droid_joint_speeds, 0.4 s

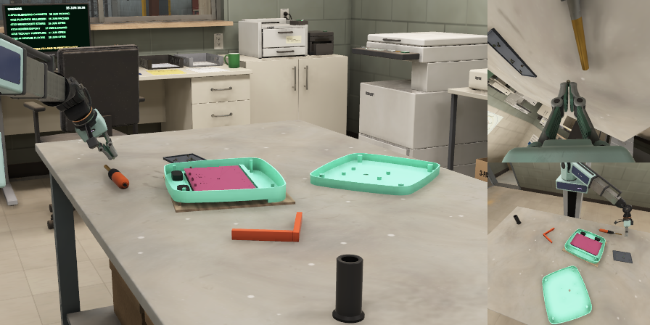R joints -61 75 125 125 -28 -45 -4, 501 666 46, 53 30 -79, -84 26 -47, 2. Torso joints 675. Base. Camera 56 -1239 473, 40 89 -23, 91 -41 -1

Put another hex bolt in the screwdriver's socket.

[-0.03, -0.10, -0.012, -0.012, -0.09, 0.19, -0.05, 1.00, 0.000, 0.000, 0.000, 0.000]
